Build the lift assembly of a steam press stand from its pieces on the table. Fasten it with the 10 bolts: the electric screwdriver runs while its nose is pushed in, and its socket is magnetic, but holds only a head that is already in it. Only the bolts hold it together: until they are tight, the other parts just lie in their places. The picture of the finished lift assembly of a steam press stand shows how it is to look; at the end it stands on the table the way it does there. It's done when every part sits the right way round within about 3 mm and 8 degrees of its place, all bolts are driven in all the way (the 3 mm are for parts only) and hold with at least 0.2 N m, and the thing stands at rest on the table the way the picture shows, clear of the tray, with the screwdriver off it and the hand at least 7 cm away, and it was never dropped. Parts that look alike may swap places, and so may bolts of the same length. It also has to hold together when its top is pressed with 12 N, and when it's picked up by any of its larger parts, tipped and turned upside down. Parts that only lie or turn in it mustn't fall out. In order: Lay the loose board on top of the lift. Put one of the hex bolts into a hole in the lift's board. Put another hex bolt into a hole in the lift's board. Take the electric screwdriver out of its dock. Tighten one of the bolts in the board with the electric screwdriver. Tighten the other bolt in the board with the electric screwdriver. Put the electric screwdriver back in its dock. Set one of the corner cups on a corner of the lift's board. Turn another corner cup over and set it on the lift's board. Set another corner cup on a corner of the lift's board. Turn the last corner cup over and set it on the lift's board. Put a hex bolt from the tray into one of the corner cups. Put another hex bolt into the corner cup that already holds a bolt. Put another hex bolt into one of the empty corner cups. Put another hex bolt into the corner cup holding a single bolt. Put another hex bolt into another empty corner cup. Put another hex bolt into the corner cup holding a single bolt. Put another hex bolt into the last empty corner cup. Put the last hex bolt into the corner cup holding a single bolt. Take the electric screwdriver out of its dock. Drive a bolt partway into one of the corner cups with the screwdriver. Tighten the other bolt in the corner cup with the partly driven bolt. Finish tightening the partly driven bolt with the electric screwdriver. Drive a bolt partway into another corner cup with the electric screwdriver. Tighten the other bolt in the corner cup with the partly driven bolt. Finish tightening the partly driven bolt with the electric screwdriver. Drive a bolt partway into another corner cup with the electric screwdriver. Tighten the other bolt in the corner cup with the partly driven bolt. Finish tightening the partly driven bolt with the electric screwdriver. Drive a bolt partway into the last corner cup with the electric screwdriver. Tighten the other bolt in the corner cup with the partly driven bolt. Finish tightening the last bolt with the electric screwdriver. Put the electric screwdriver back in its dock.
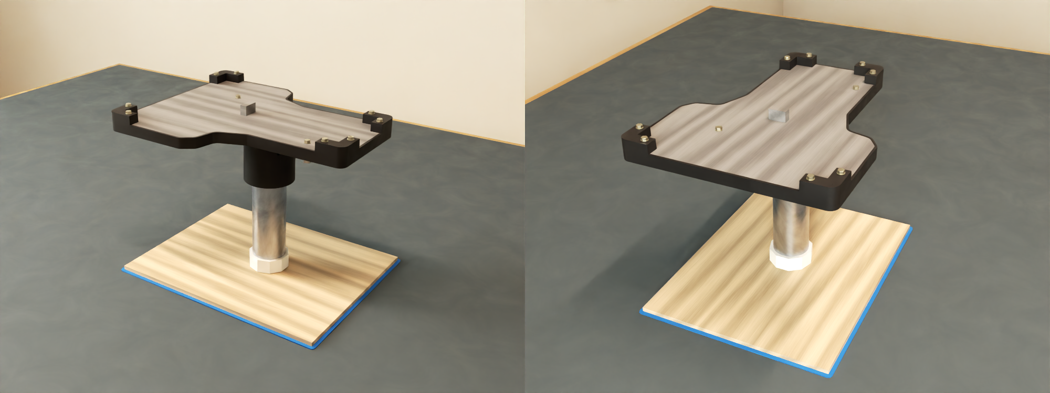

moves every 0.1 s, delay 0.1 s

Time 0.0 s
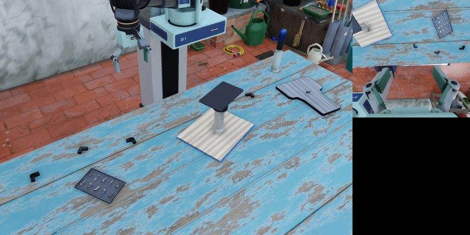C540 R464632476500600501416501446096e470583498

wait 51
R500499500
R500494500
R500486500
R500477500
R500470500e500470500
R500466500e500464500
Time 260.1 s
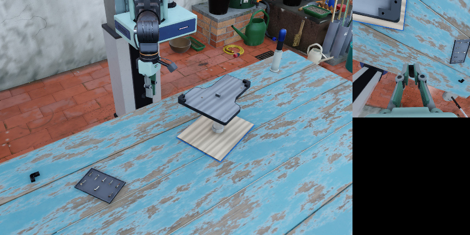C540 R479667490500599490453491412012e476612521

R557487526502505497500
R559491527503504498500
R560495526503504498500
R560497524504504499500
R560498523504504499500
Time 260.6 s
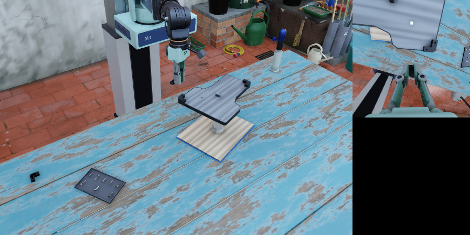C540 R505661502502600491446494416012e496608530

R561498523504504499500
R561499523504504500500
R560500522504504500500
R560502521504504500500
R557503520504504501500
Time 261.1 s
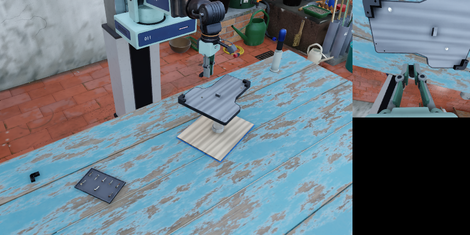C540 R533660513502600496441498419012e519607536

R550505518503504501500
R539507514502503501500
R524509510
R513510505501501500500
R505509502
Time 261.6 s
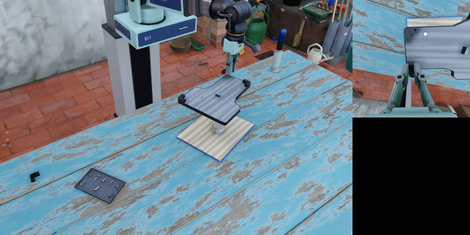C540 R554663520500600500437500423012e538608539

R502507501
hold
R500502501
R500501500
hold
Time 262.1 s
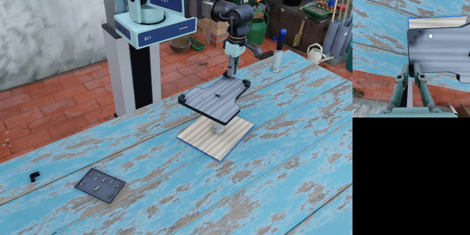C540 R555666521500600501436501423012e539611539

hold
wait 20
R500502500500500499500
R500504500
R499505500
R499504500
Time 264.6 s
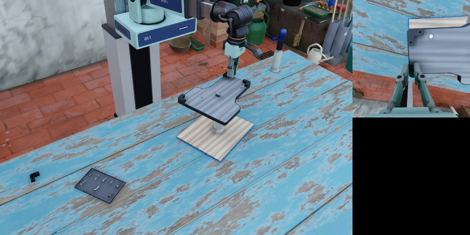C540 R555667521501600501436501423012e538611539

hold
R500501500
hold
R500501500
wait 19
R500501500500500500514
R500501500500500500511
hold
